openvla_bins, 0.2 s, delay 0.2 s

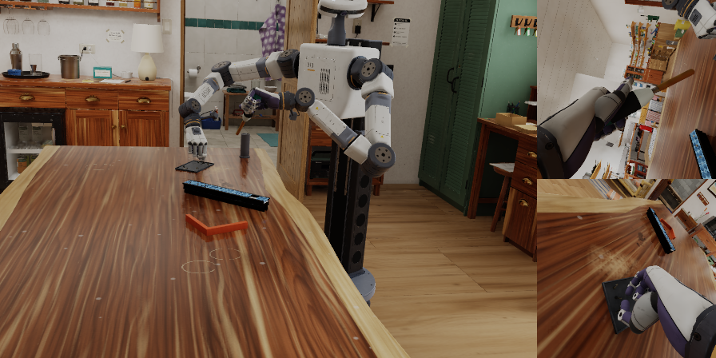R -276 -72 2218, -5 96 28, 40 27 -88, 2, tips 18 34 107, 18 60 108, 6 43 74, -10 40 66, -21 39 60. L -94 -218 1858, -75 59 -28, 66 69 -31, 0, tips 66 -96 78, 21 -32 81, 5 -27 67, -11 -25 59, -27 -27 55. Base. Camera 574, 5 -96 -28

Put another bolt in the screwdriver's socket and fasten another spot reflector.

130 130 129 128 124 127 5 128 128 128 128 128 128 128 128 128 128 128 128 128 128 128 128 128 128 128 128 128 0 128 128 128 128 128 128 128 128 128 128 128 128 128 128 128 128 128 128
